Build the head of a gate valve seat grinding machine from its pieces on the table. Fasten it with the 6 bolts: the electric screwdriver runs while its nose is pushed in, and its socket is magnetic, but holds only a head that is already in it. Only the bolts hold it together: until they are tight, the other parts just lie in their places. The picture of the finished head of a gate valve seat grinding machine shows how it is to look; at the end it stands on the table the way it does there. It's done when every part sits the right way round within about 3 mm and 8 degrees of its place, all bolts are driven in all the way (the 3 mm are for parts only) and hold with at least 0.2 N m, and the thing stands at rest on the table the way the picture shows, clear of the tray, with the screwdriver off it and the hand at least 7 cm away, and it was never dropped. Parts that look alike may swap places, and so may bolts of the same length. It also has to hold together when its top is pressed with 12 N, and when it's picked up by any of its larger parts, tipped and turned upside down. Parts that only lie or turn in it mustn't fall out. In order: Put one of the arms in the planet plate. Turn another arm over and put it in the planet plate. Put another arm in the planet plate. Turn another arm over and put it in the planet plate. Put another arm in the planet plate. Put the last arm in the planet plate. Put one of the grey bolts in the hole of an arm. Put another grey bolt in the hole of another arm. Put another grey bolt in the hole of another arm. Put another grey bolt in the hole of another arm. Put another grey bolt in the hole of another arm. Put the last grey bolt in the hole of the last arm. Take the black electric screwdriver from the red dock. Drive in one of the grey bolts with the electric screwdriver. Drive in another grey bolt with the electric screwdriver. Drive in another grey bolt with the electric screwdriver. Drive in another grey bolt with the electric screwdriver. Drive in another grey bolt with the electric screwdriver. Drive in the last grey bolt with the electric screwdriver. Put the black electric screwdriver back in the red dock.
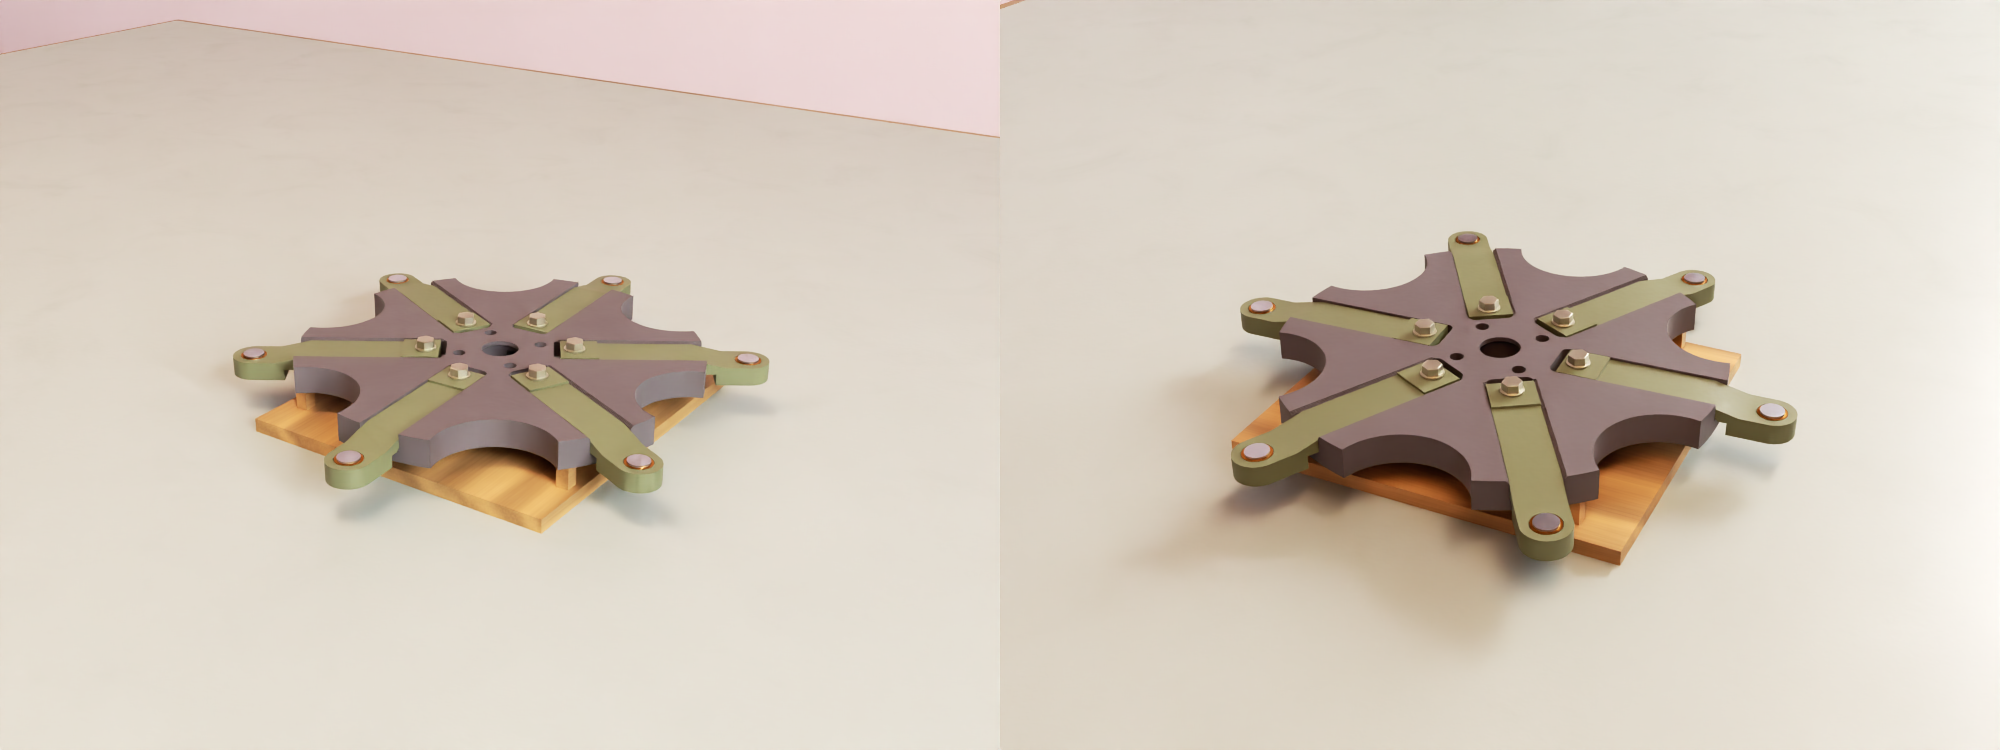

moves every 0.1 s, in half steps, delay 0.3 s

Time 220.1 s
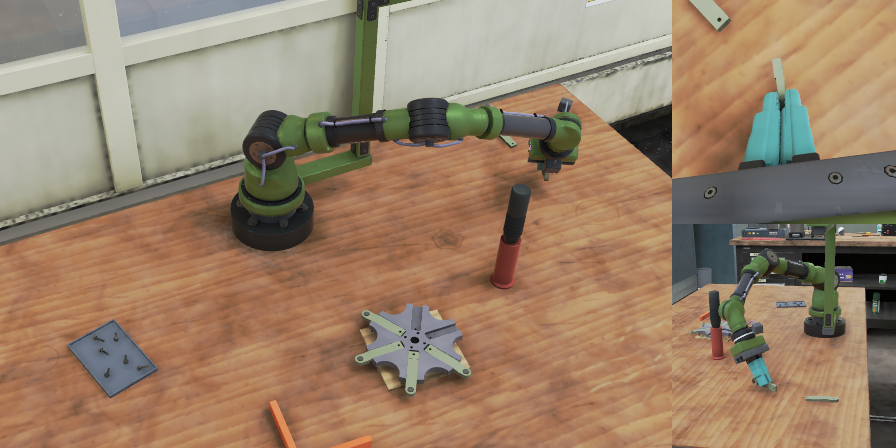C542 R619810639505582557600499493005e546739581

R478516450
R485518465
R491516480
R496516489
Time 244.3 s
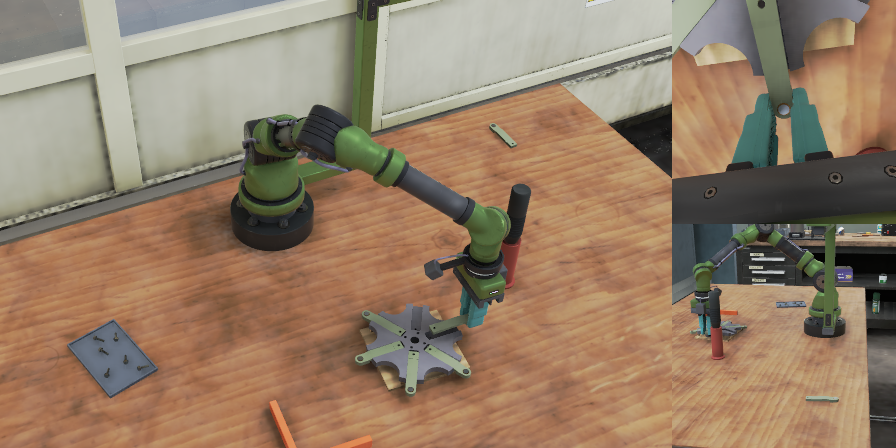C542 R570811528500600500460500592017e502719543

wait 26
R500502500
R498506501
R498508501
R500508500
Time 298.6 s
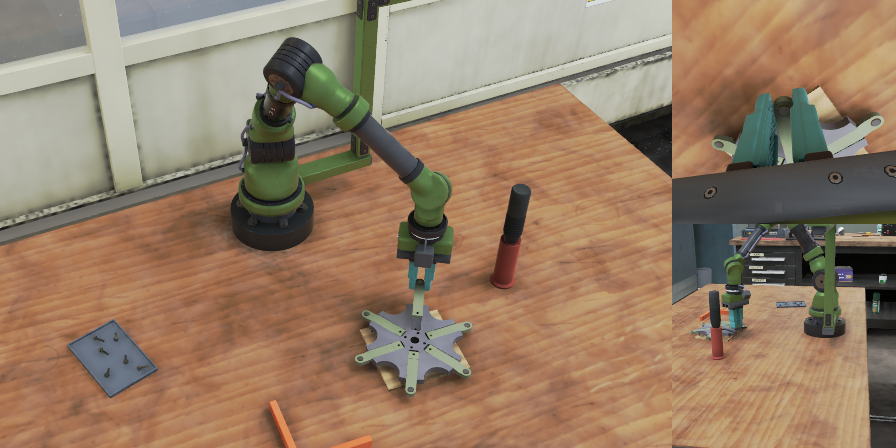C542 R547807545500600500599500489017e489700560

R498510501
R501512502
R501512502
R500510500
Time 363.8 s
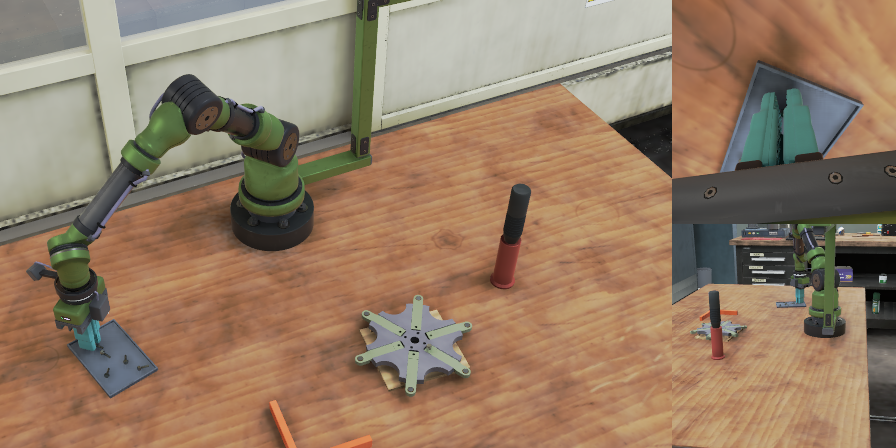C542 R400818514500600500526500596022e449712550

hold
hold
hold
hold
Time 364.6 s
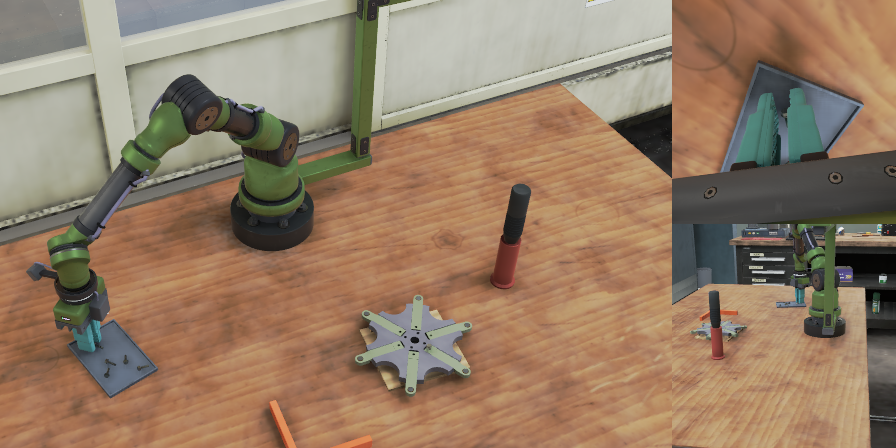C542 R400818514500600500526500596013e449712550

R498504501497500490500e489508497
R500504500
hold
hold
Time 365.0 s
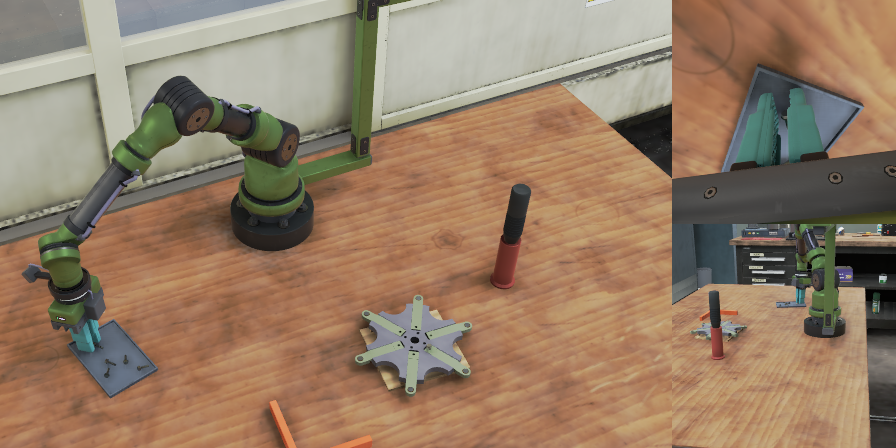C542 R400818514508600498526500596013e445713550

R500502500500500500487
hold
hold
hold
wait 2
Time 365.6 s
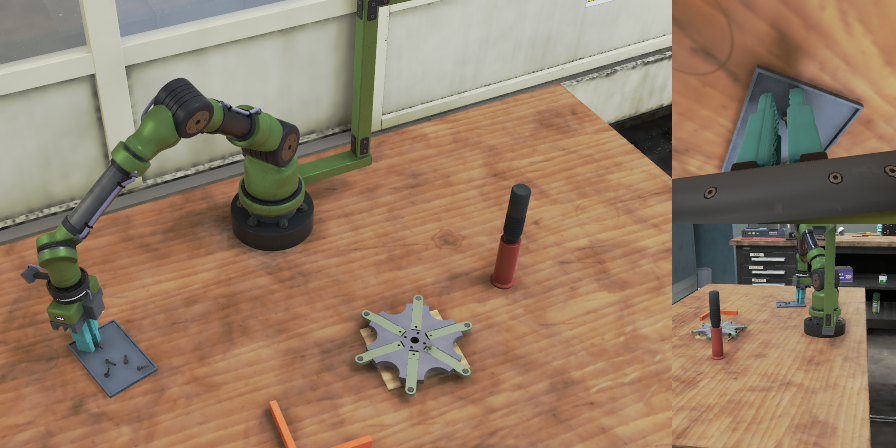C542 R399818514508600497526500596008e445713550

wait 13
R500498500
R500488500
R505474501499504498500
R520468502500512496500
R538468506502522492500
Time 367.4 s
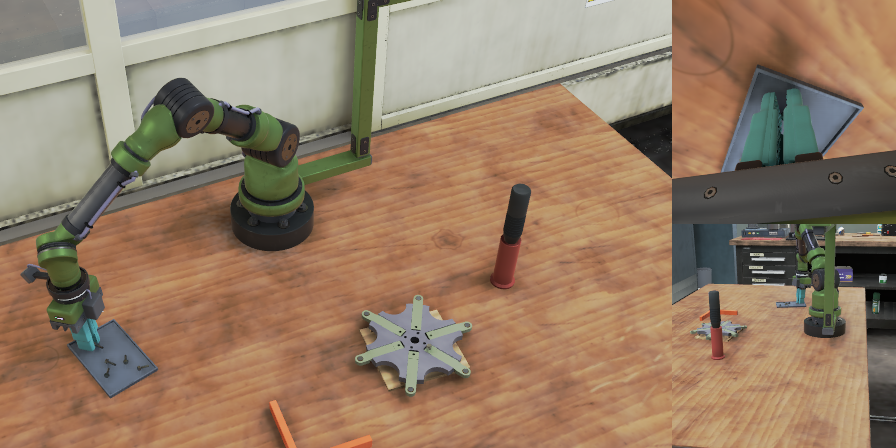C542 R400817514508600497527500596008e446713550

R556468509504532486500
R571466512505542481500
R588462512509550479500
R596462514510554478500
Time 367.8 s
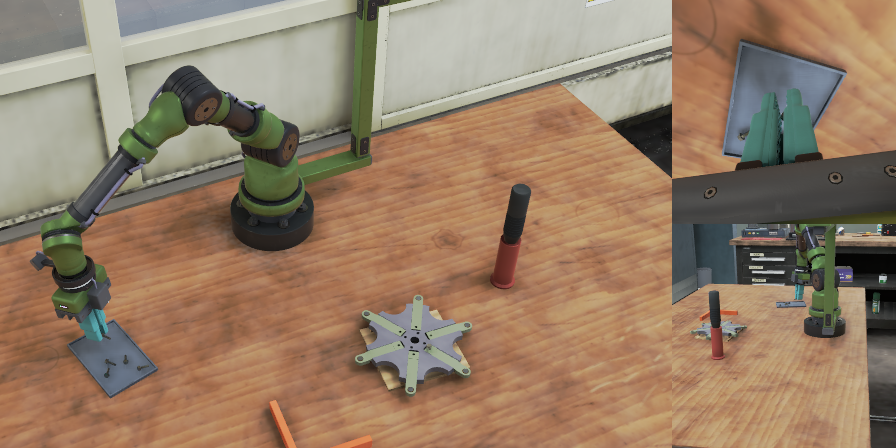C542 R407810516514599496541498591008e450708554

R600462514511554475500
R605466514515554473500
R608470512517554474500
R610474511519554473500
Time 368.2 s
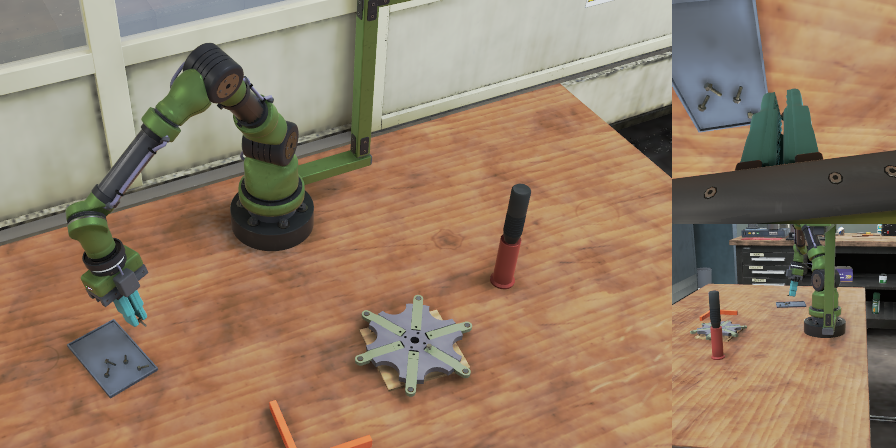C542 R430801519530595494574481564008e459700560

R610478511522554474500
R610482511524552473500
R609484509524550473500
R610486506526548473500
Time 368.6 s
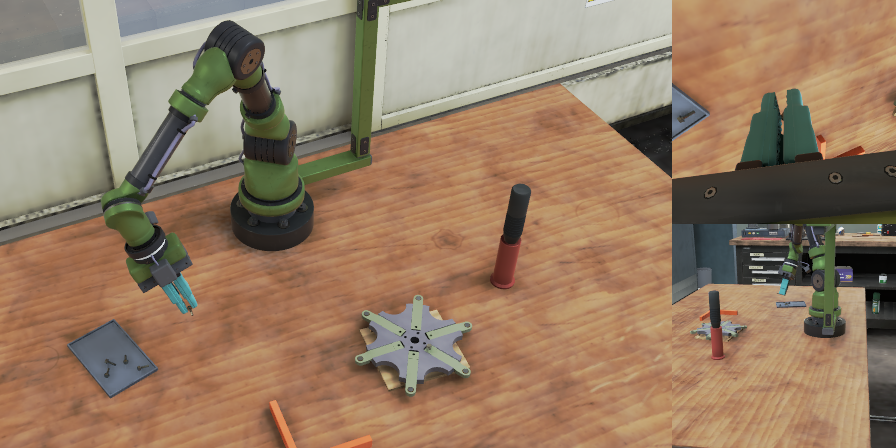C542 R451797521543590493586461531008e467695568

R609490505529546474500
R609492505531546473500
R609494502532544472500
R608494500532542472500
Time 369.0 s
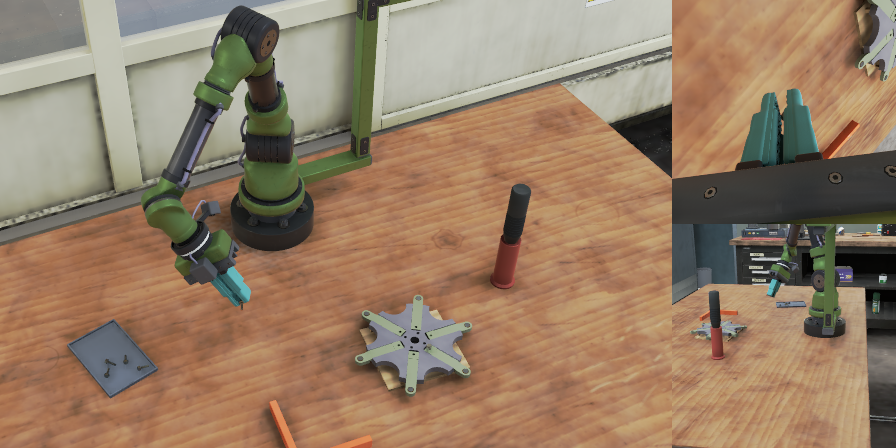C542 R474794523557582491581442491008e472692574

R606494499535542473500
R603494499537540472500
R600498498539538471500e529506486
R600500498540538473500
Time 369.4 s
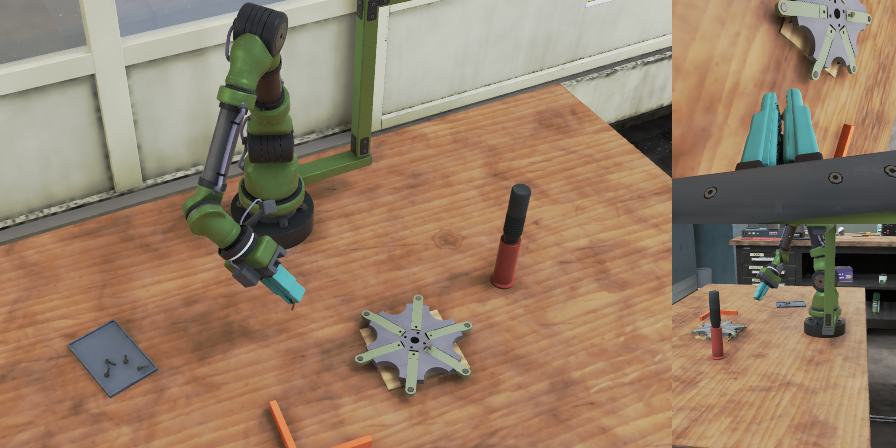C542 R498792523570571489559435452008e476692575

R602502497541536472500
R599506496541534472500
R595512494543532471500
R593516493544530472500
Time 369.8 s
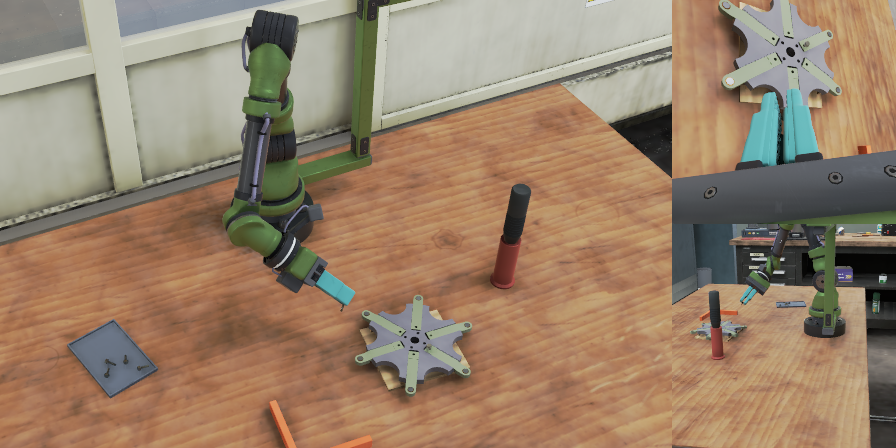C542 R520792523580559488528446421008e482693571

R588520493544526472500
R581524493542524473500
R569524492537520476500
R556522493530514480500
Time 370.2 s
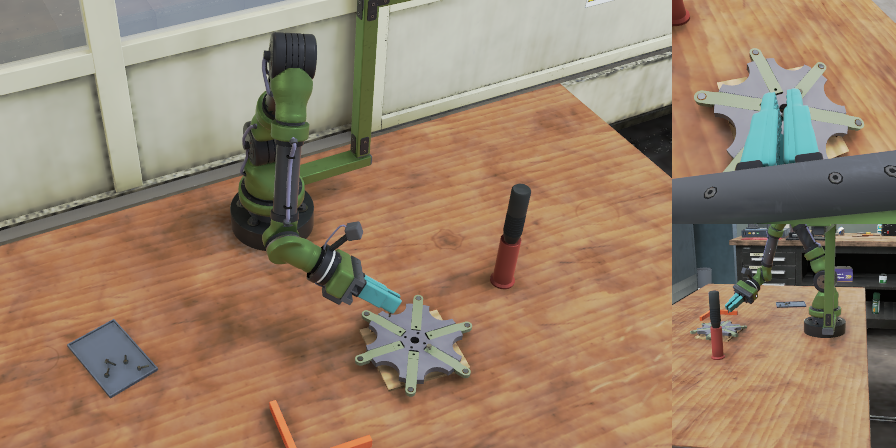C542 R540795521588545487500472404008e491699562

R541524495523510487500
R526526497514506492500
R512528500
R503524501
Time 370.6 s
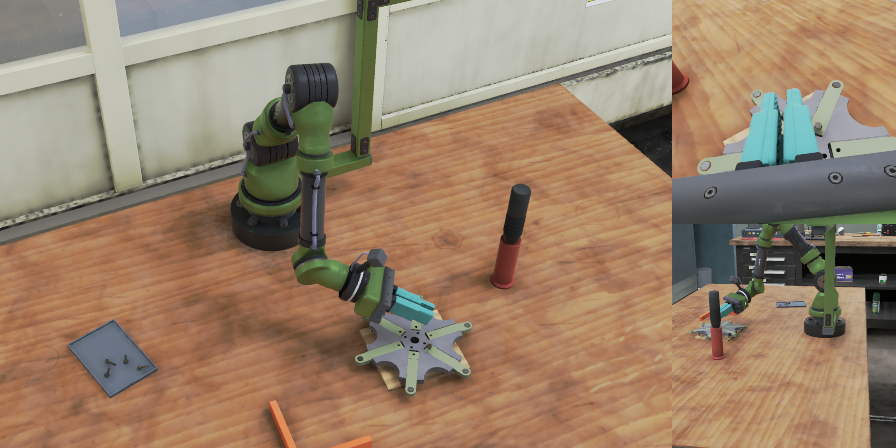C542 R552801520593535486487497401008e498707553

hold
hold
hold
hold
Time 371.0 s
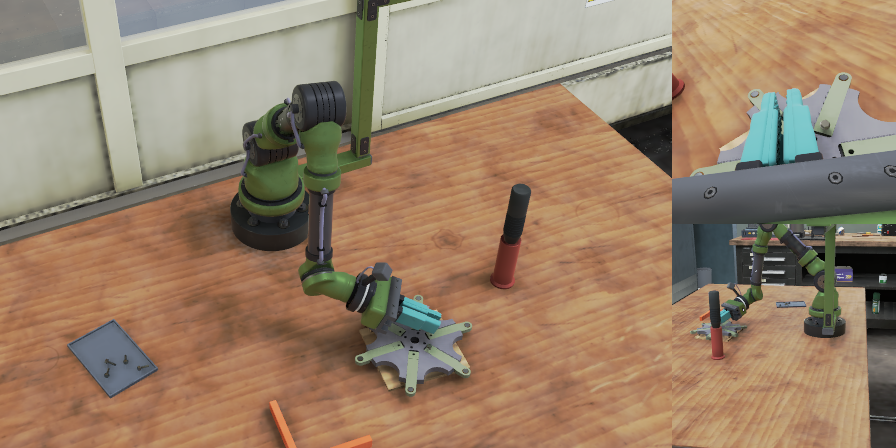C542 R554805520593534486486500401008e499711550

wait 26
R499502498
R499506498
R497506499
R498504501
R498504501
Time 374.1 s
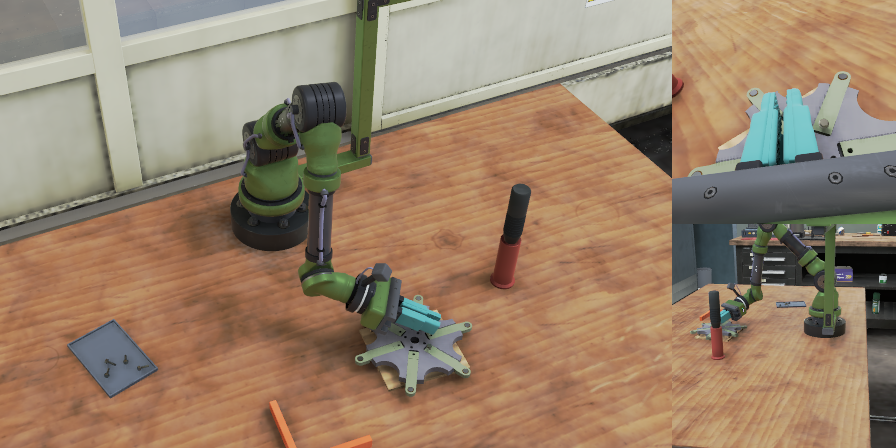C542 R554806520593534486486499401008e499711549

R500504500
R500504500
R500504500
hold
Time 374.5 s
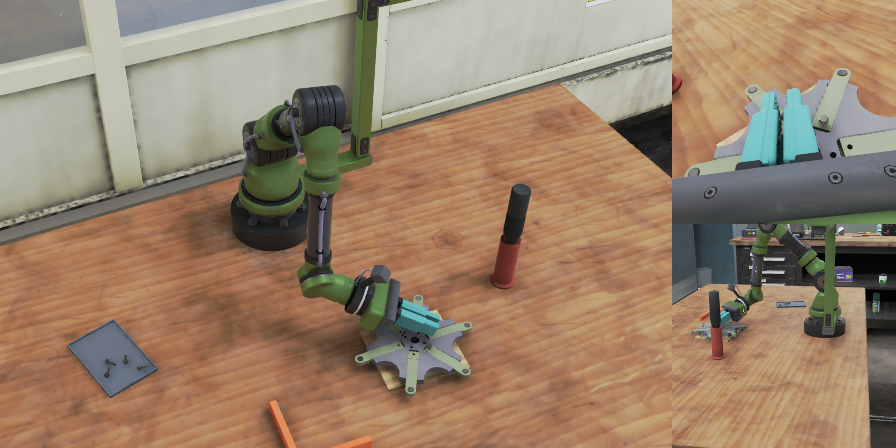C542 R554806520593534486486499401008e500712548

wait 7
R500502500
hold
R500504500
R500504500500500500515
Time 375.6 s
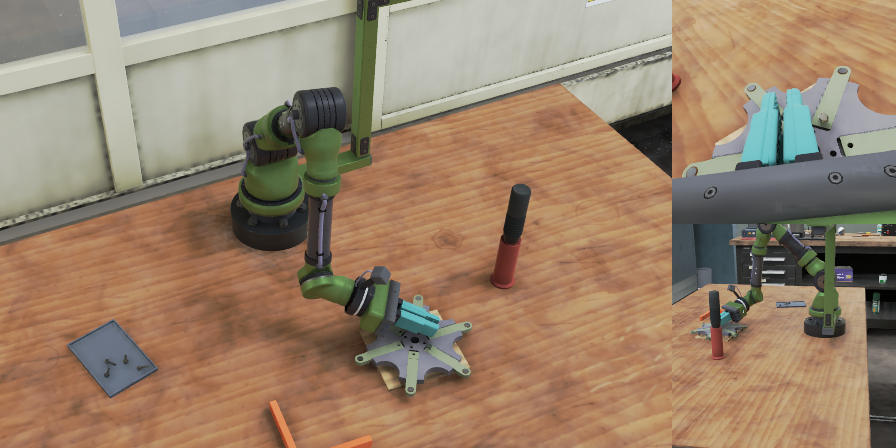C542 R554807520593534486486499401008e500712548

R500502500500500500508
hold
hold
hold
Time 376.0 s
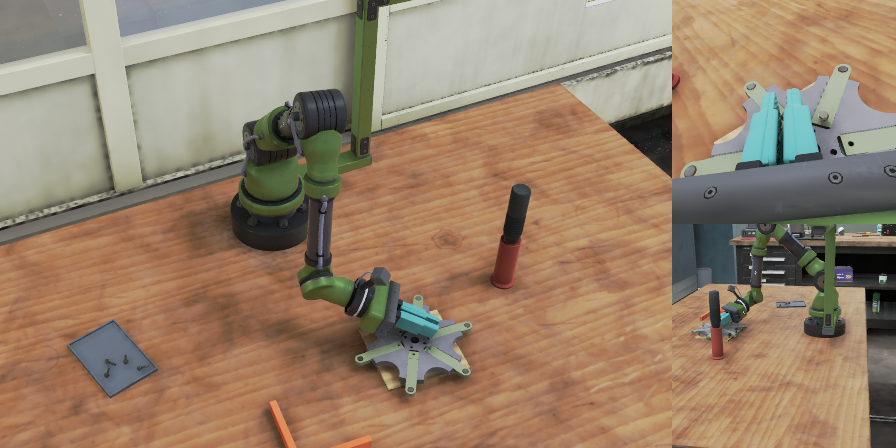C542 R554808520593534486486499401008e500713548

hold
hold
hold
hold
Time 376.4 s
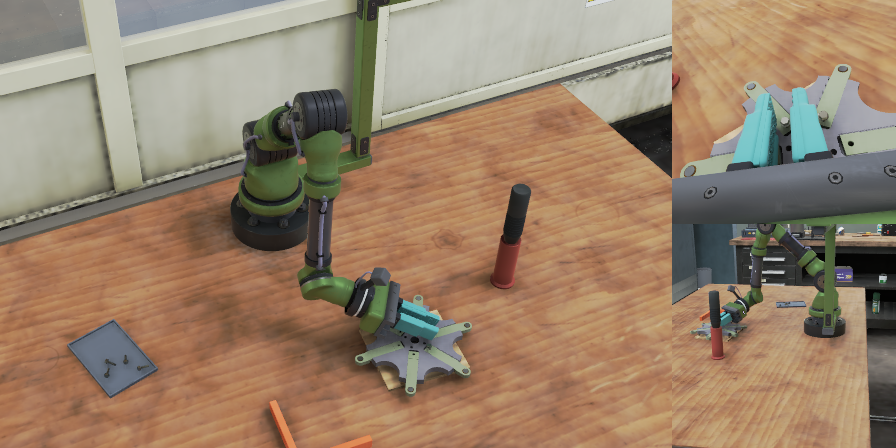C542 R554808520593534486486499401016e500713548

hold
hold
hold
hold
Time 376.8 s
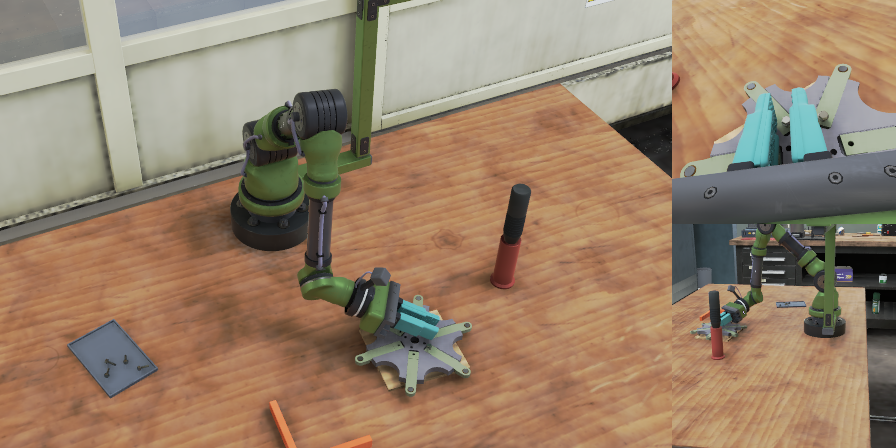C542 R554808520593534486486499401016e500713548

hold
hold
hold
hold
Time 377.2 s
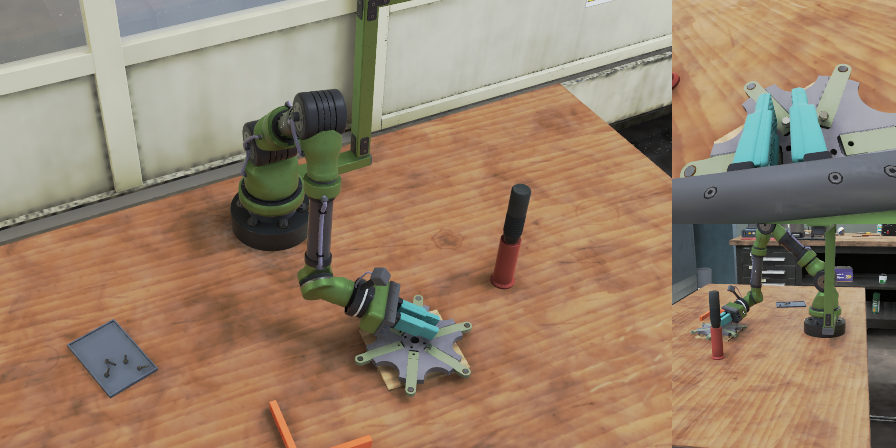C542 R554808520593534486486499401016e500713548

hold
hold
hold
hold
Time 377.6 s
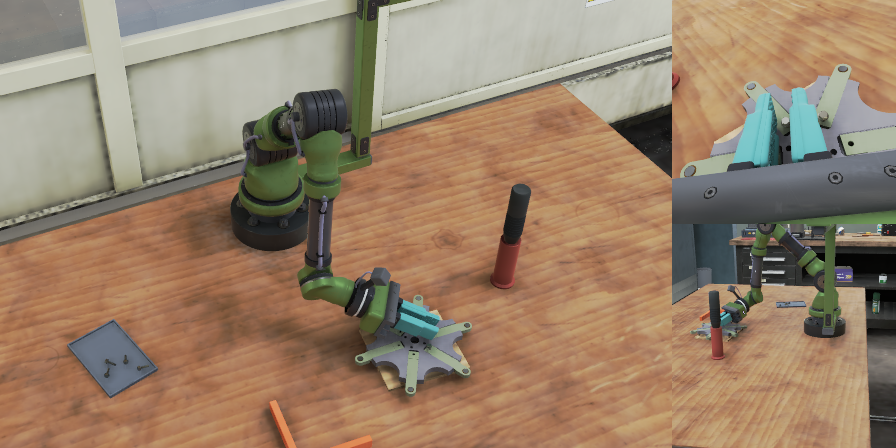C542 R554808520593534486486499401016e500713548

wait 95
R500494500
R500480500
R493470500498500501500
R483468498491498505500
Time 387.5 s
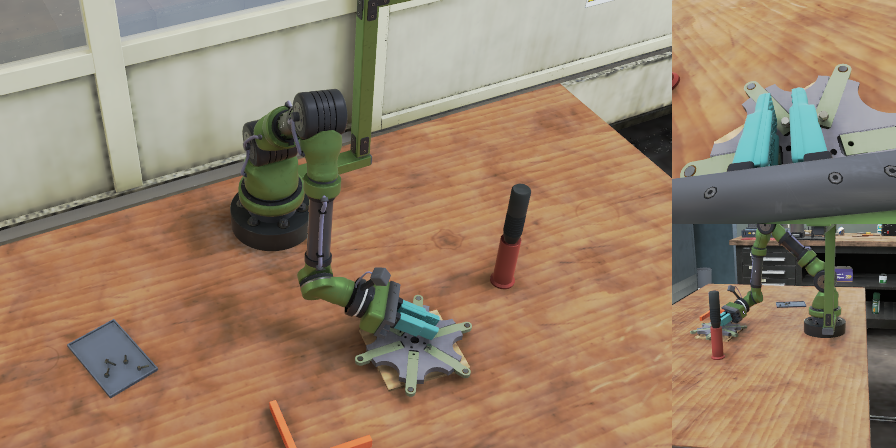C542 R554807520593534486486499401016e500712548

R467472496483492510500
R447480491473486518500
R427488489463482524500
R413490490456476528500
